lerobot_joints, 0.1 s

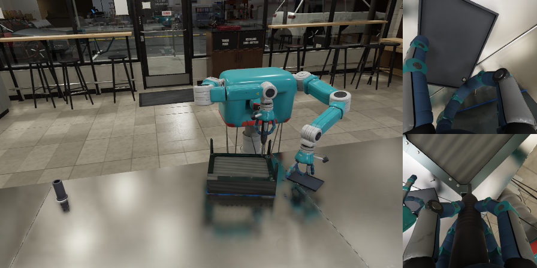R joints 96 43 -70 108 102 -92 -78, 394 -82 219, -1 1 -100, -96 28 1, 25, tips 0 -19 122, 18 0 122, 0 20 122, -19 0 122. L joints 85 28 -86 73 -89 67 72, 532 58 46, 5 -13 -99, 98 19 3, 0, tips 0 5 111, 76 0 122, 0 -6 111, -76 0 122. Torso joints 384. Base. Camera 1484 -544 793, -89 12 -45, 15 99 -3
{"right_j1.pos": 95.7, "right_j2.pos": 42.6, "right_j3.pos": -70.3, "right_j4.pos": 107.7, "right_j5.pos": 101.6, "right_j6.pos": -91.6, "right_j7.pos": -78.0, "right_grip.pos": 20, "right_thumb_x.pos": 0.0, "right_thumb_y.pos": -19.0, "right_thumb_z.pos": 122.1, "right_index_x.pos": 18.4, "right_index_y.pos": 0.0, "right_index_z.pos": 122.0, "right_middle_x.pos": 0.0, "right_middle_y.pos": 19.5, "right_middle_z.pos": 122.0, "right_ring_x.pos": -19.3, "right_ring_y.pos": 0.0, "right_ring_z.pos": 121.9, "left_j1.pos": 85.2, "left_j2.pos": 28.5, "left_j3.pos": -85.9, "left_j4.pos": 73.0, "left_j5.pos": -88.7, "left_j6.pos": 67.4, "left_j7.pos": 72.0, "left_grip.pos": 0, "left_thumb_x.pos": 0.0, "left_thumb_y.pos": 5.1, "left_thumb_z.pos": 110.6, "left_index_x.pos": 75.7, "left_index_y.pos": 0.0, "left_index_z.pos": 121.9, "left_middle_x.pos": 0.0, "left_middle_y.pos": -5.6, "left_middle_z.pos": 110.8, "left_ring_x.pos": -75.9, "left_ring_y.pos": 0.0, "left_ring_z.pos": 121.6, "t1.pos": 384.4, "forward.pos": 0.0, "left.pos": 0.0, "turn_left.pos": 0.0}

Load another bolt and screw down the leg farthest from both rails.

{"right_j1.pos": 95.0, "right_j2.pos": 42.5, "right_j3.pos": -70.9, "right_j4.pos": 107.8, "right_j5.pos": 101.1, "right_j6.pos": -91.2, "right_j7.pos": -78.1, "right_grip.pos": 8, "right_thumb_x.pos": 0.0, "right_thumb_y.pos": 6.0, "right_thumb_z.pos": 106.2, "right_index_x.pos": -14.6, "right_index_y.pos": -3.0, "right_index_z.pos": 98.0, "right_middle_x.pos": -1.0, "right_middle_y.pos": -15.4, "right_middle_z.pos": 97.5, "right_ring_x.pos": 15.7, "right_ring_y.pos": -3.0, "right_ring_z.pos": 95.9, "left_j1.pos": 84.4, "left_j2.pos": 30.4, "left_j3.pos": -84.6, "left_j4.pos": 75.3, "left_j5.pos": -88.3, "left_j6.pos": 66.0, "left_j7.pos": 63.0, "left_grip.pos": 0, "left_thumb_x.pos": 0.0, "left_thumb_y.pos": 1.5, "left_thumb_z.pos": 107.9, "left_index_x.pos": 75.3, "left_index_y.pos": 0.0, "left_index_z.pos": 122.1, "left_middle_x.pos": 0.0, "left_middle_y.pos": 2.3, "left_middle_z.pos": 104.9, "left_ring_x.pos": -76.3, "left_ring_y.pos": 0.0, "left_ring_z.pos": 121.3, "t1.pos": 384.1, "forward.pos": 0.1, "left.pos": 0.0, "turn_left.pos": 0.0}
